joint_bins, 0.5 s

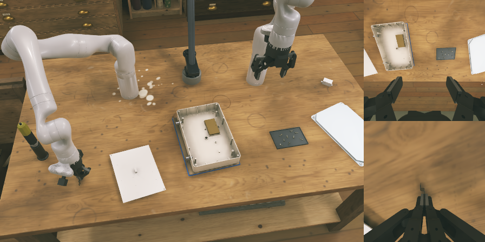R joints -55 60 -54 92 57 58 140, 517 -547 28, 0 0 -100, -37 -93 0, 0. L joints -19 12 -48 83 9 89 151, 411 207 383, 0 0 -100, 0 100 0, 85. Camera 1148 -214 1131, -61 8 -79, 14 99 0

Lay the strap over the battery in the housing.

128 110 120 129 102 137 104 0 129 131 133 120 110 123 95 192
